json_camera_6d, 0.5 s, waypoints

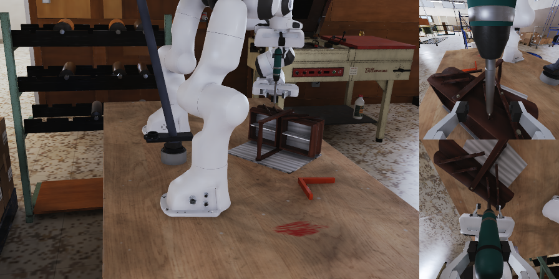R 282 -349 1812, -2 94 34, -100 -3 3, 30. L 282 -190 1888, -13 46 -88, -99 -7 11, 56. Camera 674, 3 -94 -34
{"right": {"position": [0.282, -0.349, 1.812], "rotation": [-0.044, 0.340, -0.939, -0.999, -0.035, 0.034], "gripper": 0.030}, "left": {"position": [0.282, -0.190, 1.888], "rotation": [0.007, -0.883, -0.469, -0.991, -0.068, 0.113], "gripper": 0.056}}

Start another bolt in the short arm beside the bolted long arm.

{"right": {"position": [0.283, -0.346, 1.812], "rotation": [-0.045, 0.340, -0.939, -0.999, -0.035, 0.035], "gripper": 0.000}, "left": {"position": [0.282, -0.190, 1.888], "rotation": [0.007, -0.883, -0.469, -0.991, -0.067, 0.113], "gripper": 0.056}}
